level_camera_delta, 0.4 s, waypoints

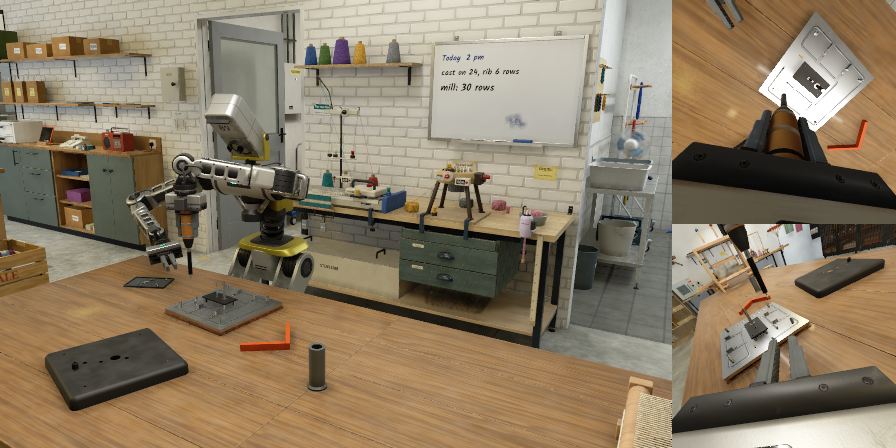R -550 565 1719, 47 25 -85, -88 14 -45, 14. L -445 410 1573, 0 100 0, 98 0 -20, 36. Base. Camera 666, 0 24 97, 100 0 0

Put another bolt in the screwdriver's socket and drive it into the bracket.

R483506516523523492500 L518569472500500500464 B500500500
